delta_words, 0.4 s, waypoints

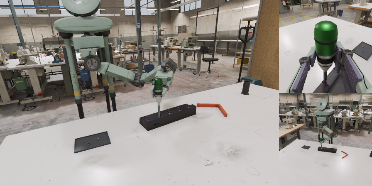R 74 246 679, -36 32 -88, -93 -1 37, 37. Base. Camera 429, -2 34 94, 100 6 0

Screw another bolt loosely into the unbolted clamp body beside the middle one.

R down 4 tipaway 0 close 16 B500500500
